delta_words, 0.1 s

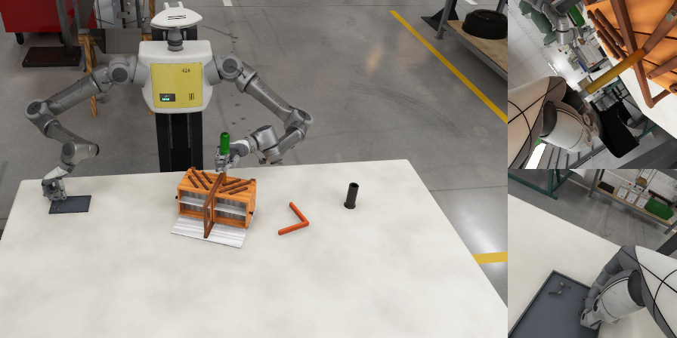R -722 1327 1499, 10 97 -20, -99 9 -9, 0, tips 19 44 122, 20 56 123, 7 47 75, -11 45 67. L -70 1063 1385, -30 11 -95, 94 -9 -31, 0, tips 23 -65 115, 22 -42 71, 6 -40 72, -11 -39 64. Base. Camera 1333, 3 60 80, 100 -5 0

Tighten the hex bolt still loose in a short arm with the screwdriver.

R down 1 tipaway 0t500501499i500499499m500500500r500500500 L down 3 tipaway 0t502494495i501492491m500490492r500492494 B500500500
